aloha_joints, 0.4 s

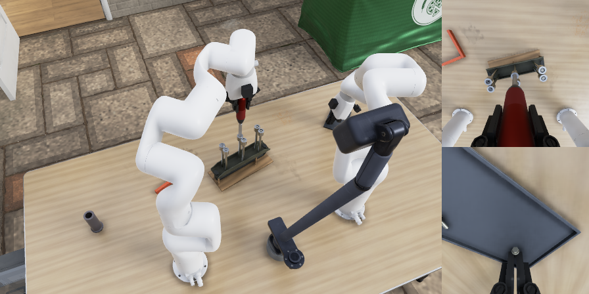R joints -17 17 -10 132 28 39 52, 464 -492 32, 6 26 -96, -98 21 0, 3. L joints 22 1 22 91 0 89 44, 400 -1 382, -1 -1 -100, 0 -100 1, 34. Camera -383 346 1256, 57 -19 -80, -35 -94 -2
[0.391, 0.009, 0.380, 1.590, 0.000, 1.548, 0.772, 0.38, -0.302, 0.295, -0.166, 2.302, 0.495, 0.678, 0.909, 0.03]

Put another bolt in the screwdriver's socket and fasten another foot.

[0.395, 0.057, 0.382, 1.470, -0.016, 1.625, 0.777, 0.00, -0.283, 0.225, -0.177, 2.290, 0.425, 0.763, 0.934, 0.00]
